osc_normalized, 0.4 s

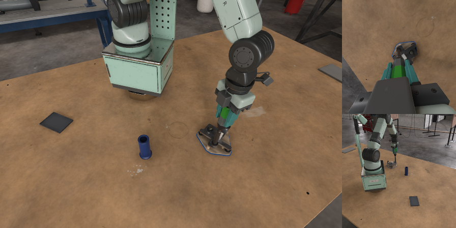R 267 394 195, 0 0 -100, -73 -68 0, 33. Camera 656 319 605, -65 -16 -75, -27 96 3

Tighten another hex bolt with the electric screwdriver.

[-0.036, -0.015, 0.114, 0.005, -0.006, 0.022, 1.00]
